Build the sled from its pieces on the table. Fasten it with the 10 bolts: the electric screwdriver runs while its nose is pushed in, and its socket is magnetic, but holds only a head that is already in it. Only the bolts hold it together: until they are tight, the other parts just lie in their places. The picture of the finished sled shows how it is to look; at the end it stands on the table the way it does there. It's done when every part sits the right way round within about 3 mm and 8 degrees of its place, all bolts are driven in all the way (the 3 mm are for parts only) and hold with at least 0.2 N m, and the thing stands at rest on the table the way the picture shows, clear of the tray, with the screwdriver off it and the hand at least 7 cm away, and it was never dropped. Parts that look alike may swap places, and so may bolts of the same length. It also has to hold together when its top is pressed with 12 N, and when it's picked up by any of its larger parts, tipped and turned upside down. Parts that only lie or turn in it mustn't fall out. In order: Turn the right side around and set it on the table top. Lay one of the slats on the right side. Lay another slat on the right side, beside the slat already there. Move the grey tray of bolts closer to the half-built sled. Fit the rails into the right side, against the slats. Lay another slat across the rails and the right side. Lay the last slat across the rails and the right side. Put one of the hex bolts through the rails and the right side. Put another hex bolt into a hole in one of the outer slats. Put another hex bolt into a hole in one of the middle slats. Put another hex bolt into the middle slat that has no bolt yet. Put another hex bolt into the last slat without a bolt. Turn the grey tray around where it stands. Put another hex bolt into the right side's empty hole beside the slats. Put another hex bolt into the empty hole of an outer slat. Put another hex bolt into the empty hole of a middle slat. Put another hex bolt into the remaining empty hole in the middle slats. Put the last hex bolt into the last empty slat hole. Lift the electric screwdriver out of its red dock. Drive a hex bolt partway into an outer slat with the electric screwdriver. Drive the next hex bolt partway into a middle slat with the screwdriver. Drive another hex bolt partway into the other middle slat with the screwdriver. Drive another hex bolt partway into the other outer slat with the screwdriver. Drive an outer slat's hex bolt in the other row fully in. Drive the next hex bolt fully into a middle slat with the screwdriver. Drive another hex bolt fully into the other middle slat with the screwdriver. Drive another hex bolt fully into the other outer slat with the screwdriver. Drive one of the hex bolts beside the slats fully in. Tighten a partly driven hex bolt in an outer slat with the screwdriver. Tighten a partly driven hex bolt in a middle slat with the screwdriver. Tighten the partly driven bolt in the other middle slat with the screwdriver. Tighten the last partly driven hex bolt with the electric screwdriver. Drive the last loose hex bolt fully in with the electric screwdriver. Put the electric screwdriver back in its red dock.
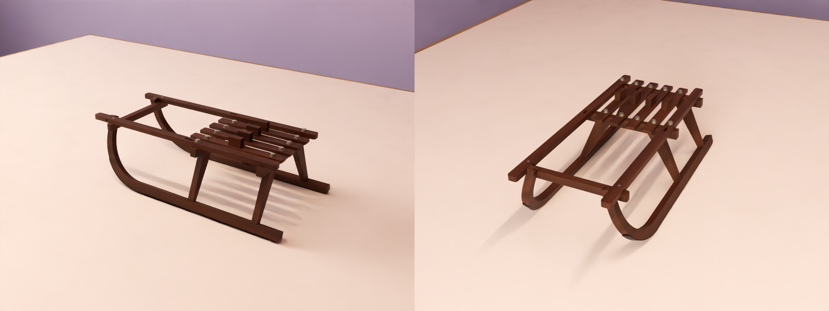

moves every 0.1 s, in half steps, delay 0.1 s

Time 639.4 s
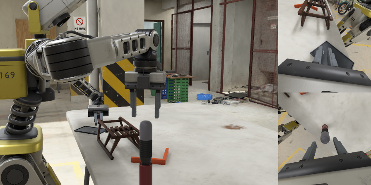C509 R507557458500600500598500479056e467512399 L454607622512547412401500486017e400532645

hold
L500502500
hold
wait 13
L500500500500500500496
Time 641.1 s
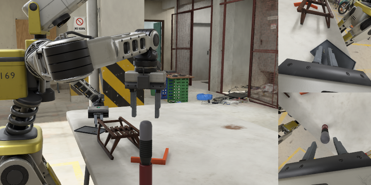C509 R507556458500600500598500479056e467512399 L454609622512547413401500486017e401533645

L500504500500498500500
L500510500500496500500
L499512498
L499510498
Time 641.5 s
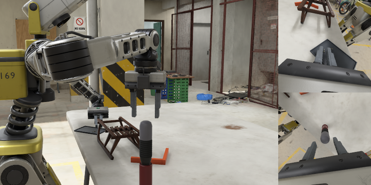C509 R507556458500600500598500479056e467512399 L454610622514547413401500485013e401534645

L500510498
L501510496500500500503
L501506496
L499504498500500500496
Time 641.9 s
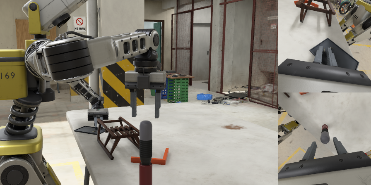C509 R508556458500600500598500479056e467512399 L454612621514547413401500484016e401535645

L499504498
L500506498
hold
L500500500
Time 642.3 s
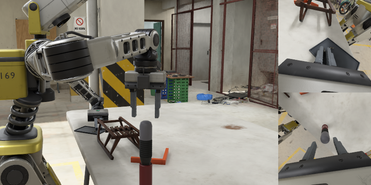C509 R507556458500600500598500479056e467512399 L454613621514547413401500484011e402535645

hold
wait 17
L500500500500500500497
hold
L500502500500500500497
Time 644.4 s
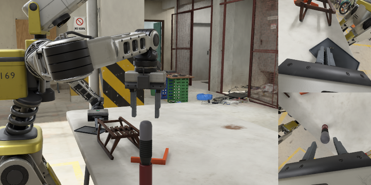C509 R507556458500600500598500479056e467512399 L454613621514547413401500485007e402535645

hold
hold
hold
hold
hold
hold
hold
hold
L500502500500500500500
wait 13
L500500500
L500486500
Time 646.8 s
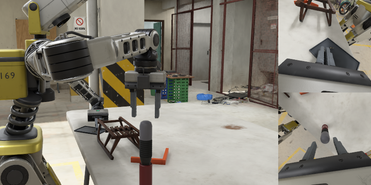C509 R507556458500600500598500479056e467512399 L454613621514547413401500485006e402536645

L500468500504500501500
L500444498512498501500
L504424493522496503500
L508416485530496505500
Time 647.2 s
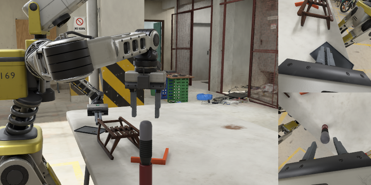C509 R508556458500600500598500479056e467512399 L454604620514553416401500483006e397530646

L512416476533496506500
L519428464533496506500
L527446451533496506500
L531464440533494506500
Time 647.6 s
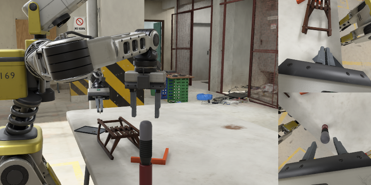C509 R507556458500600500598500479056e467512399 L458586612513575435402500480006e384518645

L533478434533494508500
L533484434533496508500
L535486434533496508500
L532488436533494508500
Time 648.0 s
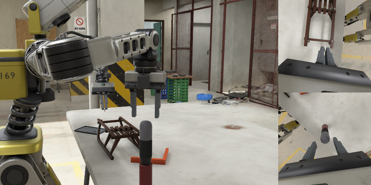C509 R507556458500600500598500479056e467512399 L465582599510588454403500478006e389520646

L534486438533494508500e605510501
L536484439533494508500
L536484437535494509500
L535484434534494511500
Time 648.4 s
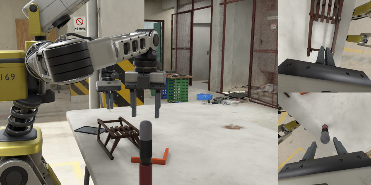C509 R507556458500600500598500479056e467513399 L473578584505598482404500473006e420522645

L537486433534494511500
L538490429533494510500
L539494425533494510500
L536512431531496510500
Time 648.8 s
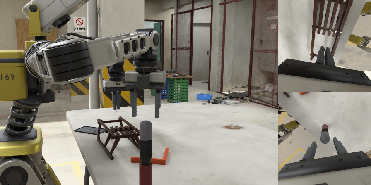C509 R508556458500600500598500479056e467513399 L481576570498600505405499469006e444521634

L531534440527498509500
L520546462521498505500
L509548482516498504500
L501542494508498502500
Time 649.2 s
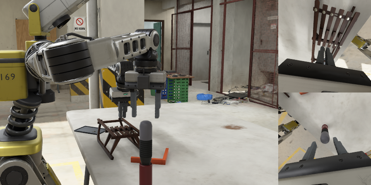C509 R508556458500600500598500479056e467513399 L486583559491597525406500467006e464522614

L500530498
L500516500
hold
hold
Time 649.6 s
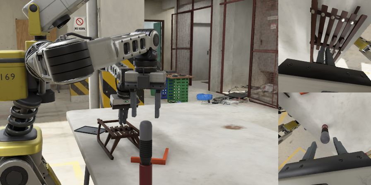C509 R507556458500600500598500479056e467513399 L487589559491596526406500466006e465526611

hold
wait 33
L501504502
L503506503
L504506501
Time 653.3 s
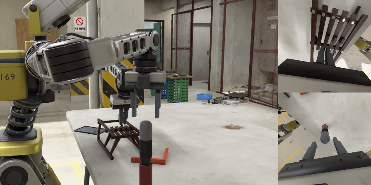C509 R507556458500600500598500479056e467513399 L487589559491596526406500467006e465526611

L502506500
hold
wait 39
L499500498
hold
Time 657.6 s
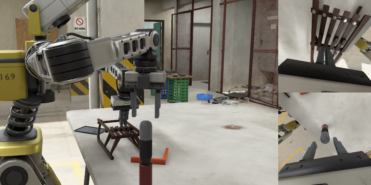C509 R507556458500600500598500479056e467513399 L487590560491596526406500467006e465526611

hold
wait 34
L500500500502500500500
L500500500504502499500
L500502500507502498500
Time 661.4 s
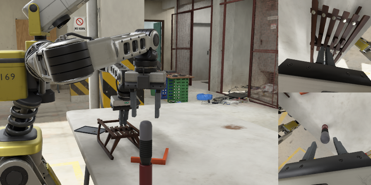C509 R507556458500600500598500479056e467513399 L487590559491596527406500467006e465526610

L500504500
L500504500
hold
L498504500502502500500
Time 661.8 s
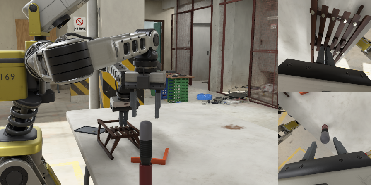C509 R507556458500600500598500479056e467513399 L487591559492595530406502467006e466526609

L499504498502502499500
L500504498
L500504500502500499500
L500504500
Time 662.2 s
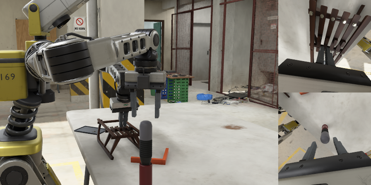C509 R507556458500600500598500479056e467513399 L487591559493595531405503468006e466526608

L500504498
L500504500
hold
L500502500
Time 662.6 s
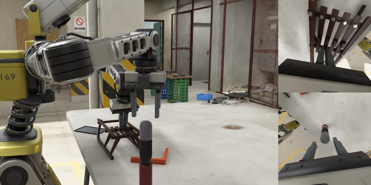C509 R507556458500600500598500479056e467513399 L487592559493595532405504468006e466527608

hold
L500500500
hold
hold
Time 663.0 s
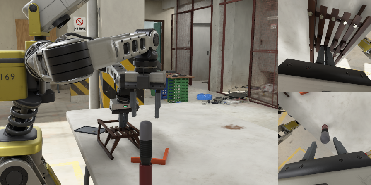C509 R507556458500600500598500479056e467513399 L487592559493595532405504468006e466527608

hold
hold
hold
hold
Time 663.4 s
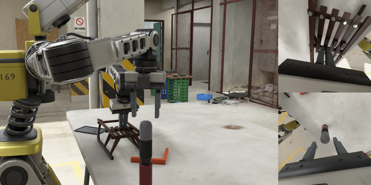C509 R507556458500600500598500479056e467513399 L487592559493595532405504468006e466527608

hold
hold
hold
hold
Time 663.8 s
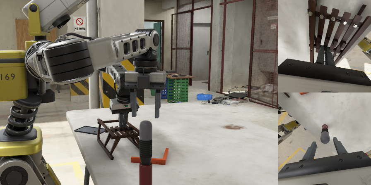C509 R507556458500600500598500479056e467513399 L487592559493595532405504468006e466527608

hold
hold
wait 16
L500500500500500500505
hold
